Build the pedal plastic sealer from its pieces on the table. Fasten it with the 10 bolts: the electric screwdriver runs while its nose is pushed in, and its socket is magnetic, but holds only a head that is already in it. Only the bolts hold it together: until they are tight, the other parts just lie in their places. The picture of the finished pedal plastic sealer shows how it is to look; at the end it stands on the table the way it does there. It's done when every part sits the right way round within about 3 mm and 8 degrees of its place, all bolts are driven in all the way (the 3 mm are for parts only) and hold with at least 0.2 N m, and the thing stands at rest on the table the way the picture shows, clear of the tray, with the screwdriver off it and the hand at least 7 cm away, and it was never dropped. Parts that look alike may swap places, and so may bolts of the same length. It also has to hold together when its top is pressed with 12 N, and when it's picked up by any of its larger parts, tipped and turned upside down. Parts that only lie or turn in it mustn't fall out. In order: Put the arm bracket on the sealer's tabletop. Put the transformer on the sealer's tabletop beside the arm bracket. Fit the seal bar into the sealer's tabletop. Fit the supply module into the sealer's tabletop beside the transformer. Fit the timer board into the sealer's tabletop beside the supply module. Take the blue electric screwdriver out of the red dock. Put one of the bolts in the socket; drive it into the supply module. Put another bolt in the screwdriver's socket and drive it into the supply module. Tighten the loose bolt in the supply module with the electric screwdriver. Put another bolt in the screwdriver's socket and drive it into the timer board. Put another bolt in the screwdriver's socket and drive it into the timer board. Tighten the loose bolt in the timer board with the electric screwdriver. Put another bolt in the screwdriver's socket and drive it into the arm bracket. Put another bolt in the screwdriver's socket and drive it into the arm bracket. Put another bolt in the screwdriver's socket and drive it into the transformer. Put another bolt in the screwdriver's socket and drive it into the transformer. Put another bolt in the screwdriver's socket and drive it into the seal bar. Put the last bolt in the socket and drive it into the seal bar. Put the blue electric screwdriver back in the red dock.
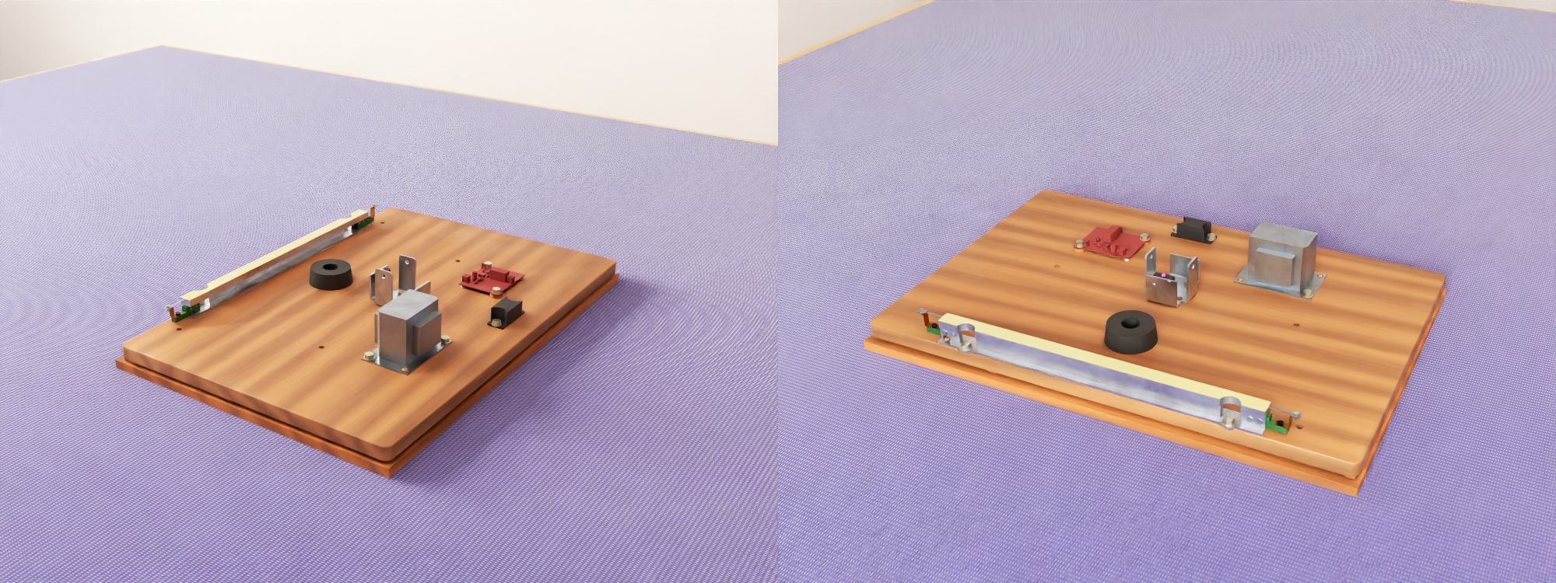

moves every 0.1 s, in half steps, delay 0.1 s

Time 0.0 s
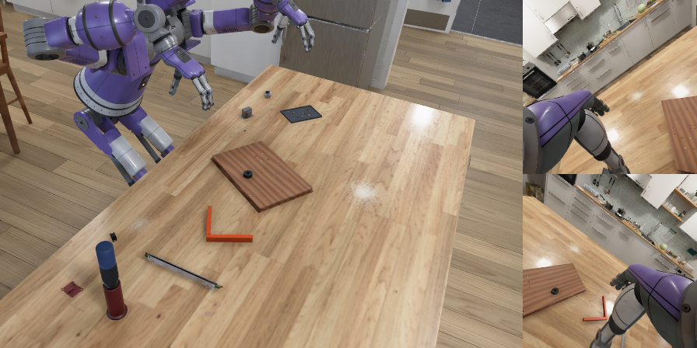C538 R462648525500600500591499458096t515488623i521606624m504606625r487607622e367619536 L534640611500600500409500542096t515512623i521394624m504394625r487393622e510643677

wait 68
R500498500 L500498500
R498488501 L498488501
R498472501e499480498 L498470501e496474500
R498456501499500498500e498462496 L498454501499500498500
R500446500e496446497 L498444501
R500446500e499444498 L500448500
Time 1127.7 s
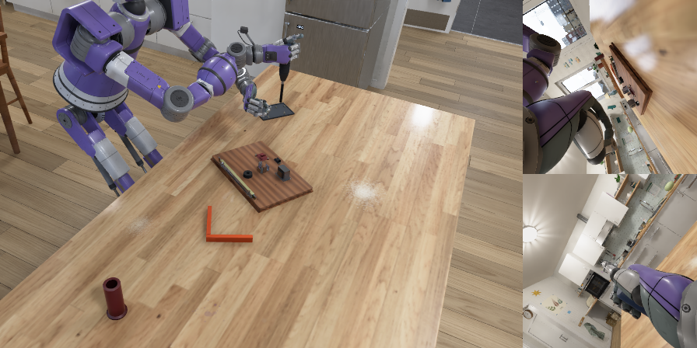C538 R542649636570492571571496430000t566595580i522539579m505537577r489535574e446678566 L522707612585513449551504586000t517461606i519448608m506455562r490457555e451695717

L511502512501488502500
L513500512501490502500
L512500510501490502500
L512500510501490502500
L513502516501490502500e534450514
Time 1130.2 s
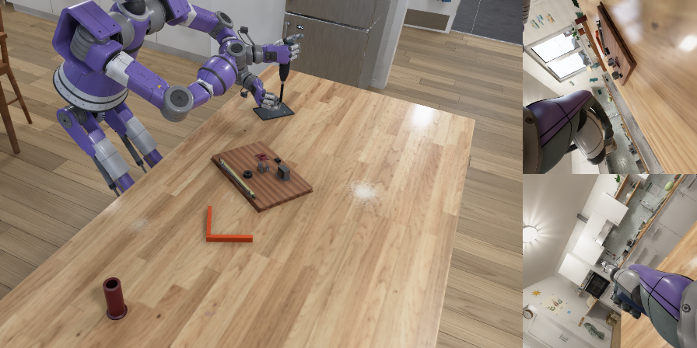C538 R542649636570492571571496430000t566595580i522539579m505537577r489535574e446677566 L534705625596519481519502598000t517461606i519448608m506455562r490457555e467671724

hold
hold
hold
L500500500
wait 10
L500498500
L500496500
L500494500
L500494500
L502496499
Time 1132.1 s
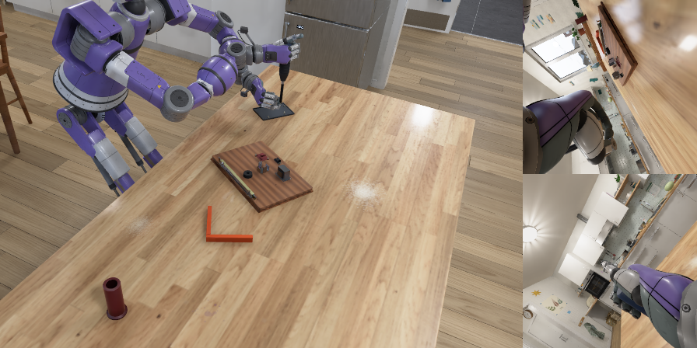C538 R542649636570492571571496430000t566595580i522539579m505537577r489535574e446677566 L534705625596519481519502598000t517461606i519448608m506455562r490457555e468671724

hold
L500498500
hold
L498498501
L498498501
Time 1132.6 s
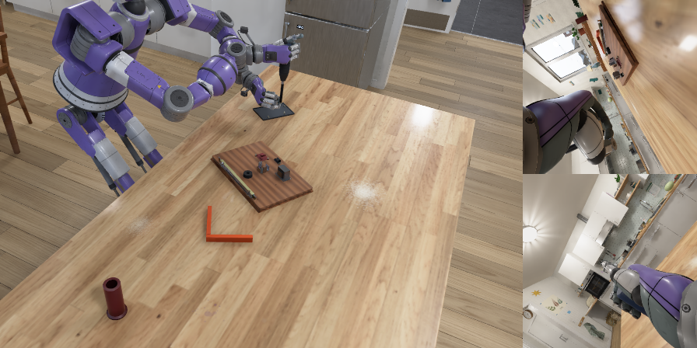C538 R542648636570492571571496430000t566595580i522539579m505537577r489535574e446677566 L534704625596519481519502598000t517461606i519448608m506455562r490457555e468671724

L496498502
hold
L497498499
hold
L498498496
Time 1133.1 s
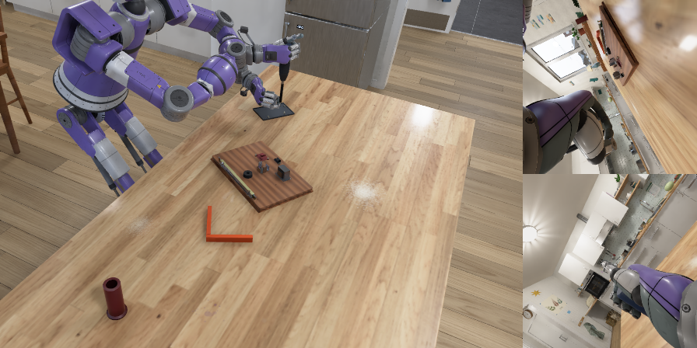C538 R542648636570492571571496430000t566595580i522539579m505537577r489535574e446677566 L534704625596519481519502598000t517461606i519448608m506455562r490457555e468670724

hold
L501498497
Le508492498
L502500499
L502500499
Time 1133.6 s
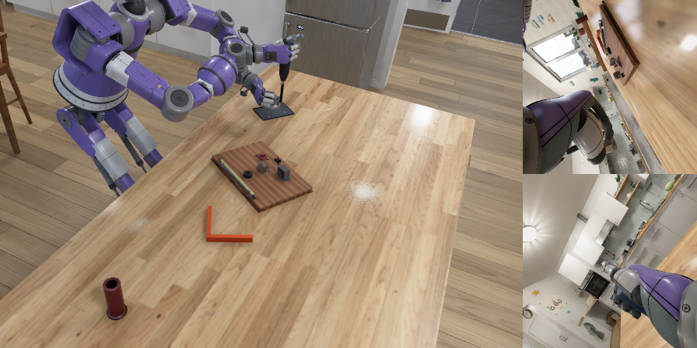C538 R542649636570492571571495430000t566595580i522539579m505537577r489535574e446677566 L534704624596519481519502598000t517461606i519448608m506455562r490457555e469670724

L503500501
L501500502
hold
L499500503
hold
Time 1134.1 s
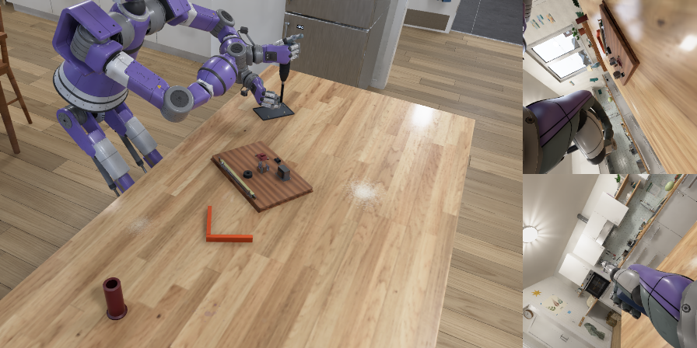C538 R542649636570492571571495430000t566595580i522539579m505537577r489535574e446678566 L534704625596519481519502598000t517461606i519448608m506455562r490457555e469669724

L499500503
hold
L498500501
hold
L497500499
hold
L499500498
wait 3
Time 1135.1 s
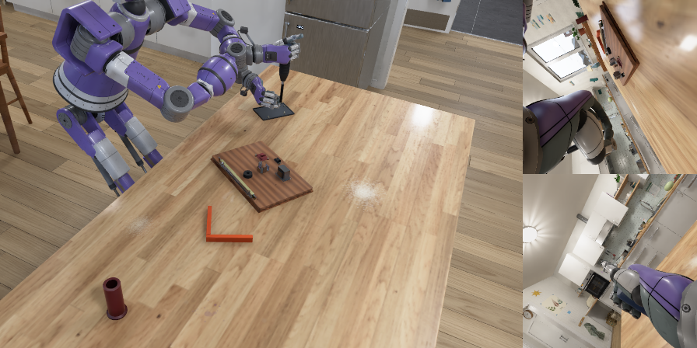C538 R542649636570492571571496430000t566595580i522539579m505537577r489535574e446678566 L534704625596519481519502598000t517461606i519448608m506455562r490457555e469669724

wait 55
Li501504498
Lt500499499i500501499
Lt500501500i500499500
Lt500502500
Lt500503500i500498500
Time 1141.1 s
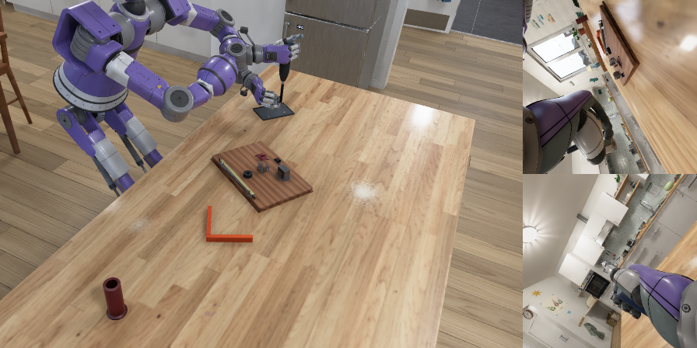C538 R542649636570492571571496430000t566595580i522539579m505537577r489535574e446678566 L534704625596519481519502598000t517461606i519448608m506455562r490457555e469669724

Lt500505500i499494500m500500502r500501502
Lt500503500i499494500m500501506r500501505
Lr500502508
Lr500502506
L500500500m500500502r500501505
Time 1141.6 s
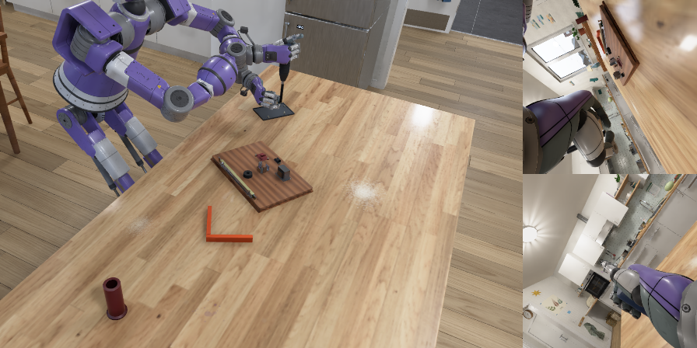C538 R542649636570492571571496430000t566595580i522539579m505537577r489535574e446678566 L534704625596519481519502598002t517466606i518441608m506456568r490459562e469669724

Lm500500502
L498500501m500500502r500500502
L494500501m500500502
L483502502m500500502
L473506505m500500502
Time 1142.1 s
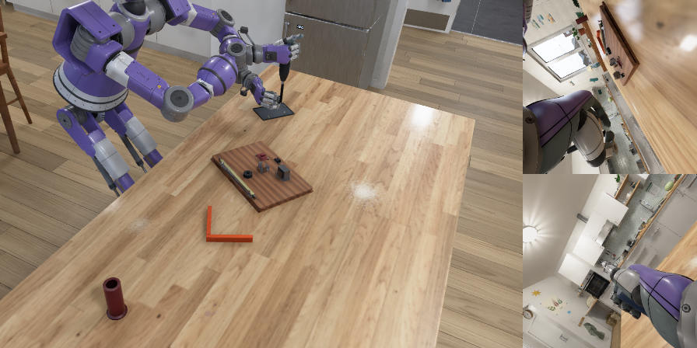C538 R542649636570492571571496430000t566595580i522539579m505537577r489535574e446678566 L533704625596519481519502598002t517466606i518441608m506457570r490460566e468669725

L471506506m500500502
L476504506m500500502
Lm500500502
L496500500
hold
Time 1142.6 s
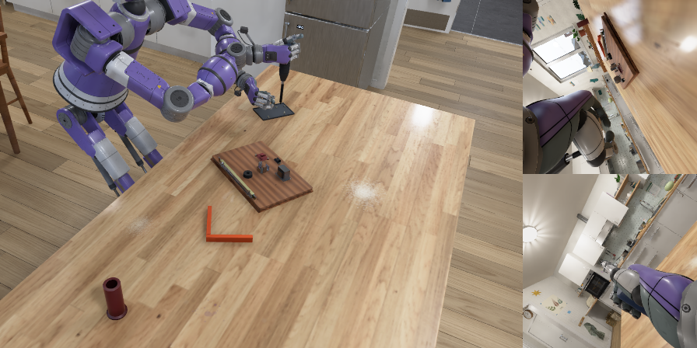C538 R542649636570492571571496430000t566595580i522539579m505537577r489535574e446678566 L528705626596519481519502598002t517466606i518441608m506457573r490460566e467669726

hold
hold
hold
hold
hold
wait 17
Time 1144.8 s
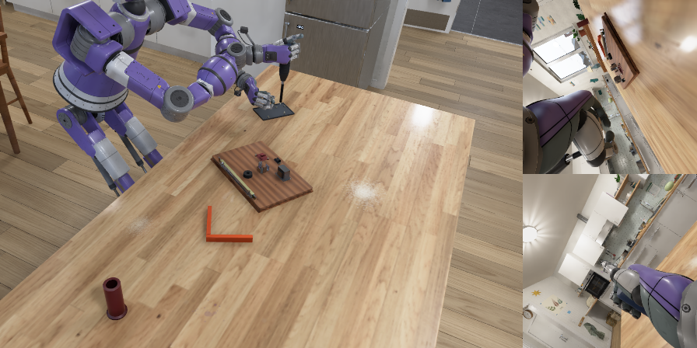C538 R542649636570492571571496430000t566595580i522539579m505537577r489535574e446678566 L528705626596519481519502598002t517466606i518441608m506457574r490460566e467669726

hold
hold
hold
hold
hold
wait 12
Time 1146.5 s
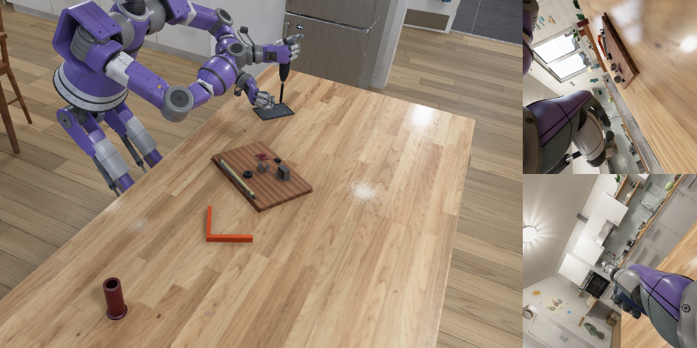C538 R542649636570492571571496430000t566595580i522539579m505537577r489535574e446678566 L528705626596519481519502598002t517466606i518441608m506457574r490460566e467669726

hold
hold
hold
hold
hold
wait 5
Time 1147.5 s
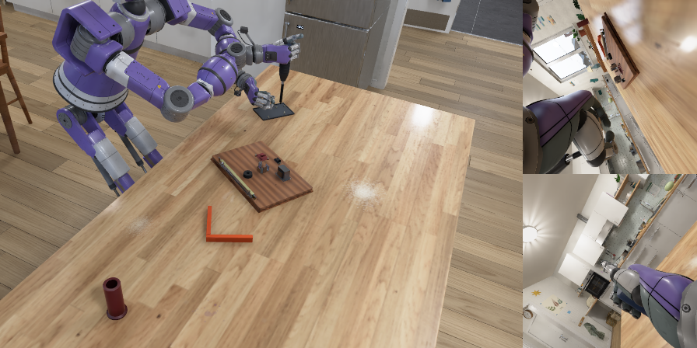C538 R542649636570492571571496430000t566595580i522539579m505537577r489535574e446678566 L528705626596519481519502598002t517466606i518441608m506457574r490460566e467669726

hold
hold
hold
hold
hold
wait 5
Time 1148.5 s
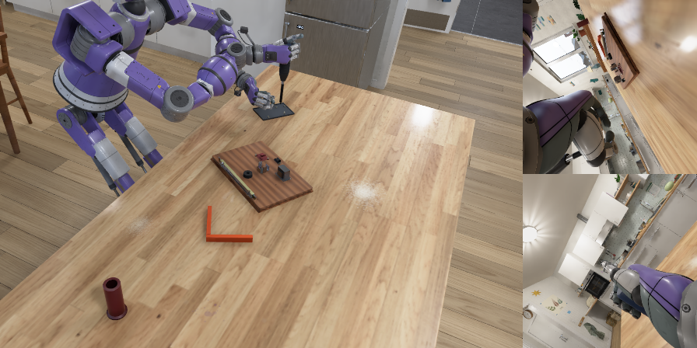C538 R542649636570492571571496430000t566595580i522539579m505537577r489535574e446678566 L528705626596519481519502598002t517466606i518441608m506457574r490460566e467669726

hold
hold
hold
hold
hold
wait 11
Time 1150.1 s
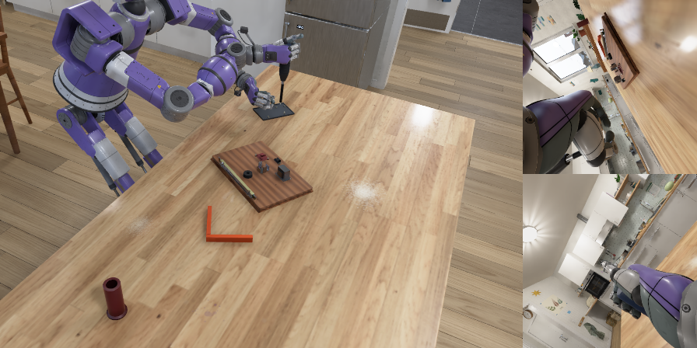C538 R542649636570492571571496430000t566595580i522539579m505537577r489535574e446678566 L528705626596519481519502598002t517466606i518441608m506457574r490460566e467669726

hold
hold
hold
hold
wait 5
R500496500e504490495
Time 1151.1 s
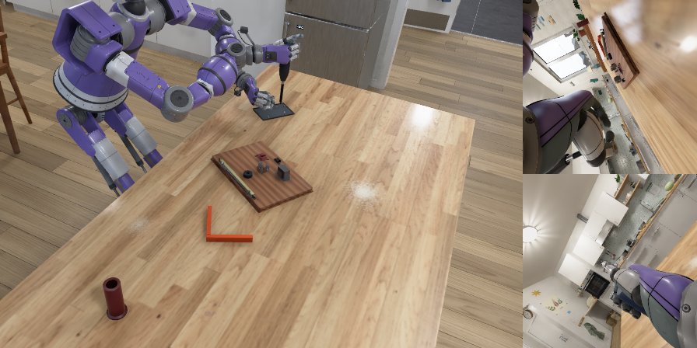C538 R542649636570492571571496430000t566595580i522539579m505537577r489535574e446678566 L528705626596519481519502598002t517466606i518441608m506457574r490460566e467669726

R500492500e506484490
R498486492498502501500
R496484484498504501500
R495488460498508501500
R496496439498510501500
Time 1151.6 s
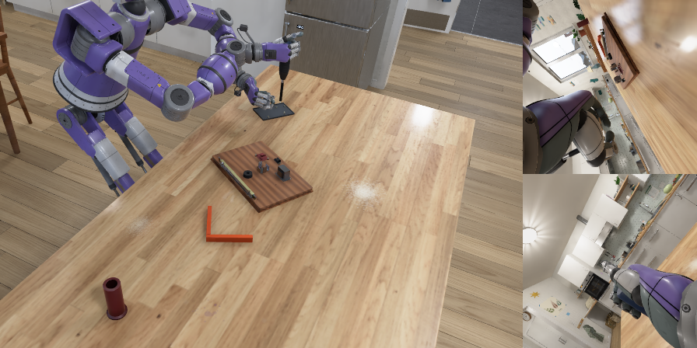C538 R541646633572492569569495428000t566595580i522539579m505537577r489535574e446676563 L528705626596519481519503598002t517466606i518441608m506457574r490460566e467669726

R495504420498514501500
R492508410498516501500e472514454
R489508404500518500500e469512448
R487506405500518500500
R489506404498518501500e468508451
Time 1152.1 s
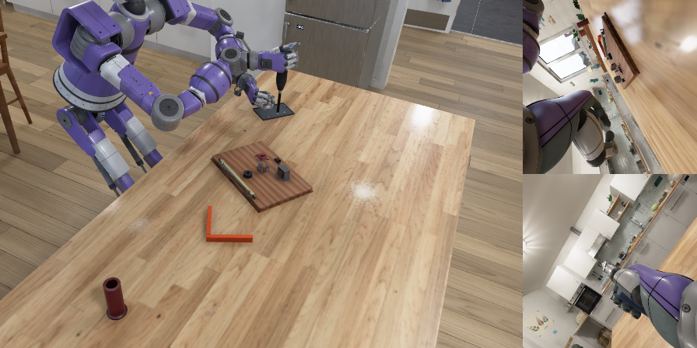C538 R539648609581492558558495419000t566595580i522539579m505537577r489535574e439680551 L528705626596519481519502598002t517466606i518441608m506457574r490460566e467669726

R489504404498516501500e464520465
R490504402500516500500e460540482
R489508404500518500500e457552500
R488508403498518501500
R489506404498518501500
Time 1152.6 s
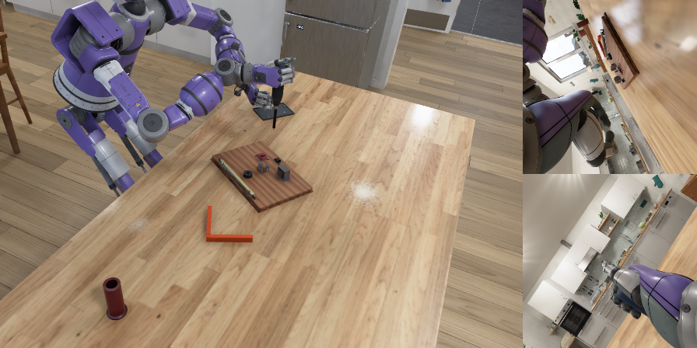C538 R537650584589492546546495411000t566595580i522539579m505537577r489535574e429688546 L528705626596519481519502598002t517466606i518441608m506457574r490460566e467669726

R491504403501518502500
R492504414501516502500
R494500436498512501500e482496478
R495500455498510501500
R497500477
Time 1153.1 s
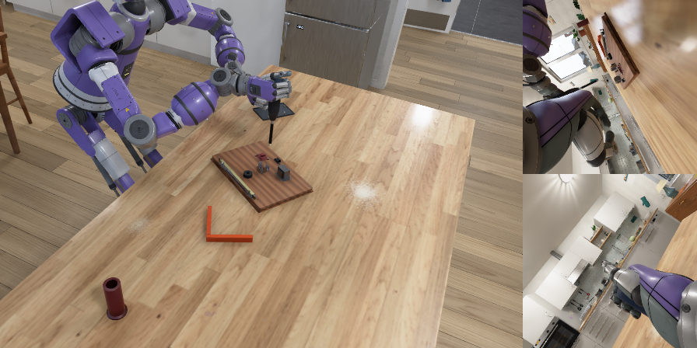C538 R535650564594492534534495406000t566595580i522539579m505537577r489535574e422689540 L528705626596519481519502598002t517466606i518441608m506457574r490460566e467669726

hold
R500498500
hold
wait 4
L499498498498502501500
R500498500501500502500 L499492489496506502500
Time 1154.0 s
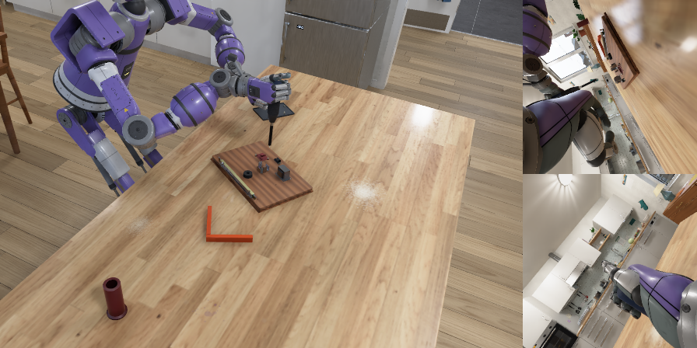C538 R535651563594492533533495406000t566595580i522539579m505537577r489535574e422689540 L528705626596519481519503598002t517466606i518441608m506457574r490460566e467669726

L501484475490510503500
L500476460484516504500
L498470447481522507500
L497464437480526510500
L496458430482532514500e519518470
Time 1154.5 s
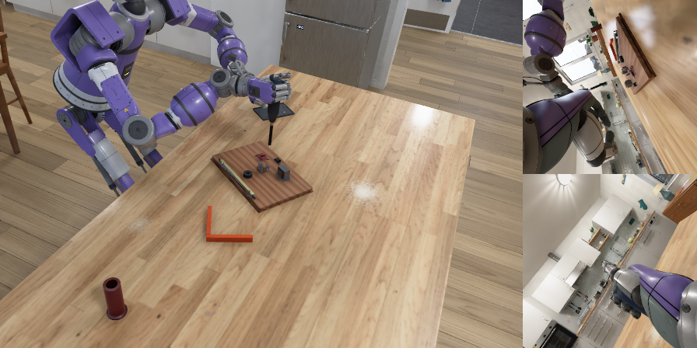C538 R535651563594492533533495406000t566595580i522539579m505537577r489535574e422689540 L527699616592520466532515594002t517466606i518441608m506457574r490460566e468672722

L493460429485534519500
L493464434491534522500
L494472440498532528500e521524458
L501480450506528533500e520526452
L513494464516518539500e520528447
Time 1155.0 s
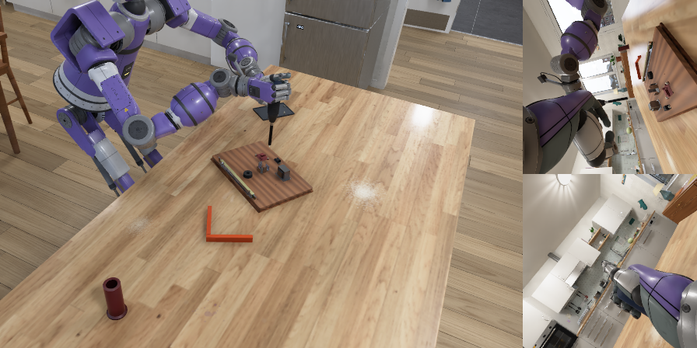C538 R535651563594492533533496406000t566595580i522539579m505537577r489535574e422689540 L525691598573533440552530580002t517466606i518441608m506457574r490460566e474678712

L521500480522508543500e522522446
L533506494527496549500e521520444
L540512509531484552500e520516443
L542514521532472553500e518512443
L543516532531464556500e515510445
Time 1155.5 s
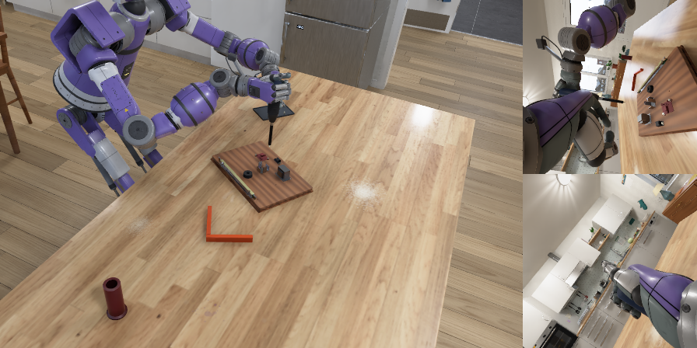C538 R535651563594492533533495406000t566595580i522539579m505537577r489535574e422689540 L532694596552571452538532587002t517466606i518441608m506457574r490460566e479683697

L541514540529456557500e515508445
L534514544526450554500e513508451
L527512544524448551500e510506454
L521510541521450545500e509502457
L512508537518456540500e508500462
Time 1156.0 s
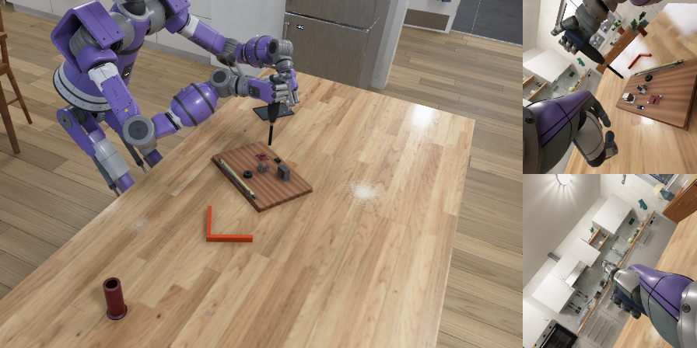C538 R535651563594492533533495406000t566595580i522539579m505537577r489535574e422689540 L540698608523597487486516598002t517466606i518441608m506457574r490460566e482685685

L507506530515462533500e505500470
L503504523510470524500
L501502515506478517500e502500486
L499502507505488509500
hold
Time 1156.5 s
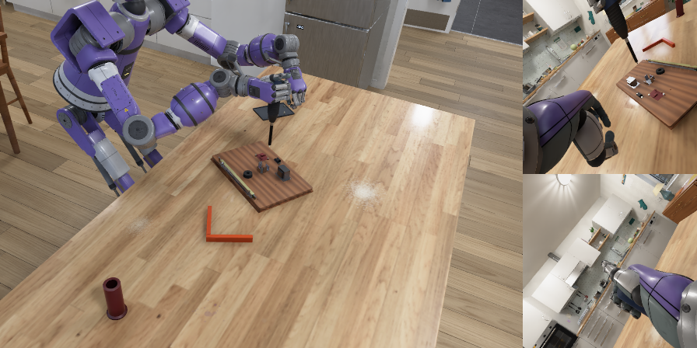C538 R535651563594492533533495406000t566595580i522539579m505537577r489535574e422689540 L541700614500600500457501591002t517466606i518441608m506457574r490460566e483685680

L500500500
hold
hold
hold
hold
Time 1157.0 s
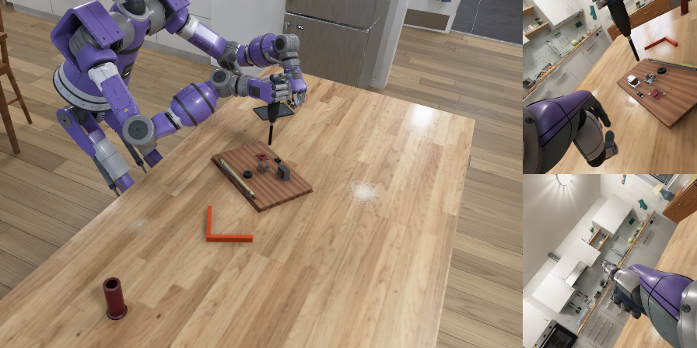C538 R535651563594492533533495406000t566595580i522539579m505537577r489535574e422689540 L541700614500600500457500590002t517466606i518441608m506457574r490460566e483684680

hold
hold
hold
hold
hold
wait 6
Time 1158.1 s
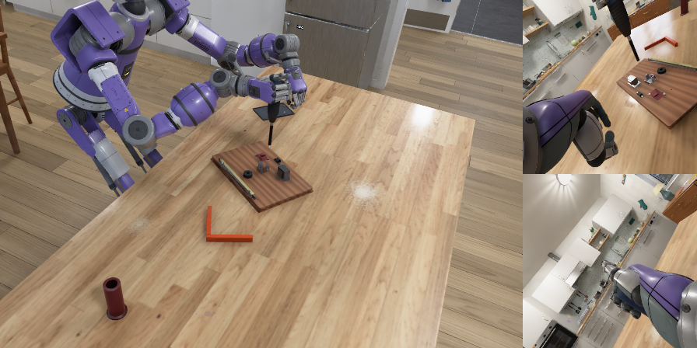C538 R535651563594492533533495406000t566595580i522539579m505537577r489535574e422689540 L541700614500600500457500590002t517466606i518441608m506457574r490460566e483684680

hold
hold
hold
hold
hold
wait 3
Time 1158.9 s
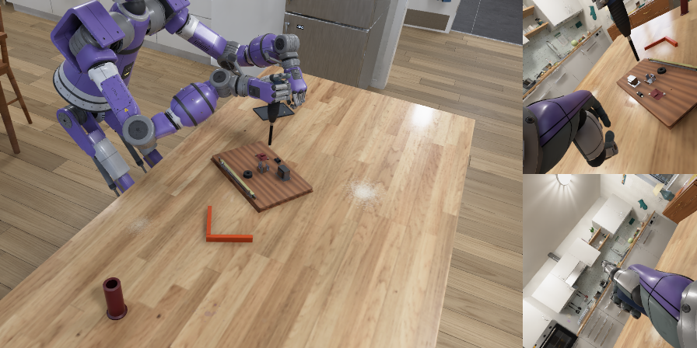C538 R535651563594492533533495406000t566595580i522539579m505537577r489535574e422689540 L541700614500600500457500590002t517466606i518441608m506457574r490460566e483684680

hold
hold
hold
hold
hold
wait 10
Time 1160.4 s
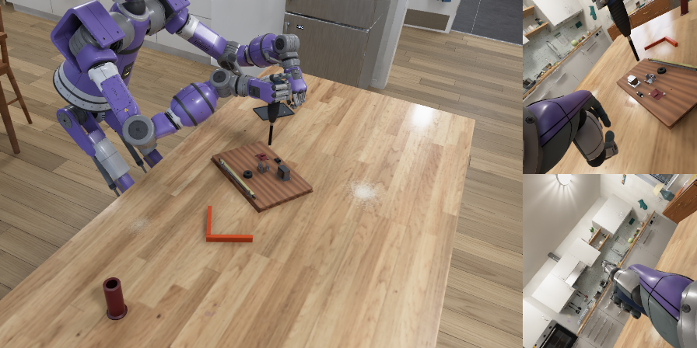C538 R535651563594492533533495406000t566595580i522539579m505537577r489535574e422689540 L541700614500600500457500590002t517466606i518441608m506457574r490460566e483684680

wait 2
R498500501
R498506501 L497504490
R498516501 L495508478
R498530501e488528520 L494518454
R498542501 L491526435
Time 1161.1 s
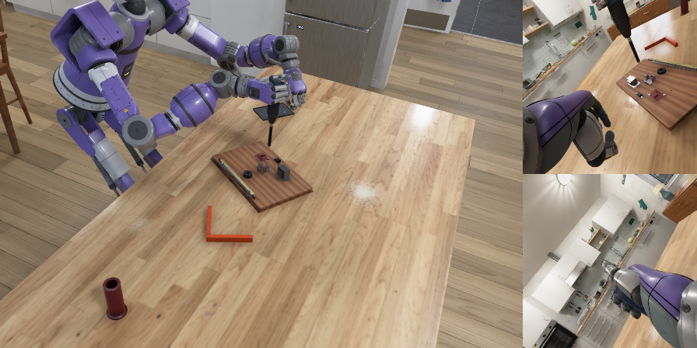C538 R534653563594492533533495406000t566595580i522539579m505537577r489535574e421691542 L540701611500600500457500590002t517466606i518441608m506457574r490460566e483685677

R499552503 L488536414
R500550500e479536533 L485538404
R500548500 L484542398500500500500
R500538500 L486538402
R498524501 L486534411
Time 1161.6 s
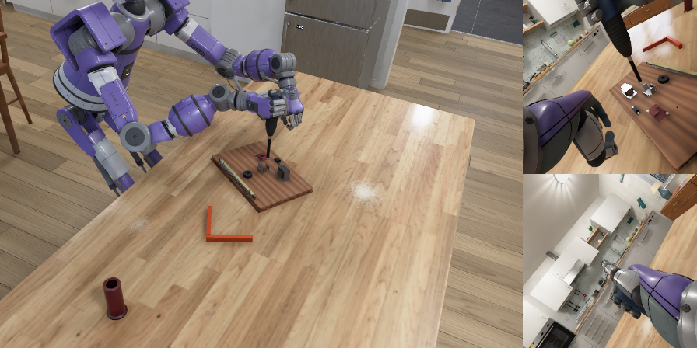C538 R534665563594492534533495406000t566595580i522539579m505537577r489535574e416700549 L537711588500600501457499590002t517466606i518441608m506457574r490460566e481686660

R500516500 L485530422
L488524441
L493516461
Re499506507 L497510481
L499502494
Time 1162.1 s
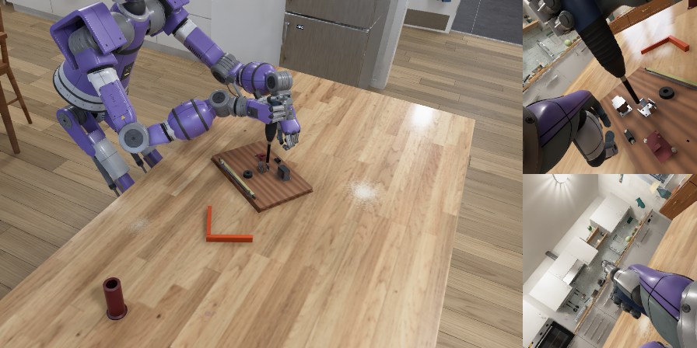C538 R534668563594492533533495406000t566595580i522539579m505537577r489535574e415701551 L534717572500600501457499590002t517466606i518441608m506457574r490460566e479685650

hold
hold
hold
hold
hold
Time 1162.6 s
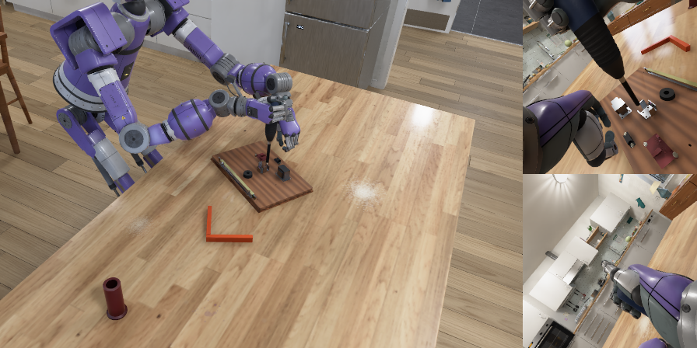C538 R534668563594492533533495406000t566595580i522539579m505537577r489535574e415702551 L534717572500600500457500590002t517466606i518441608m506457574r490460566e479685650

hold
hold
hold
hold
hold
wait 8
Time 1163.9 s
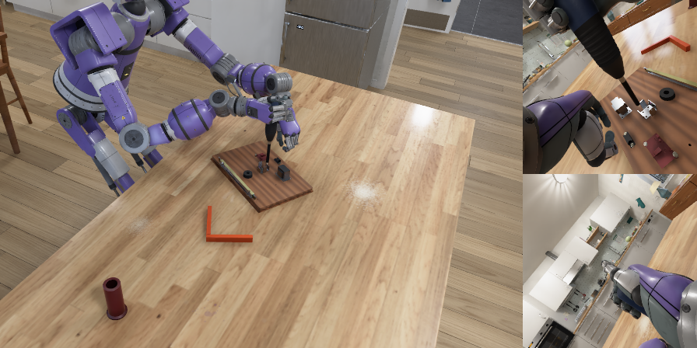C538 R534668563594492533533495406000t566595580i522539579m505537577r489535574e415702551 L534717572500600500457500590002t517466606i518441608m506457574r490460566e479685650

hold
hold
hold
hold
hold
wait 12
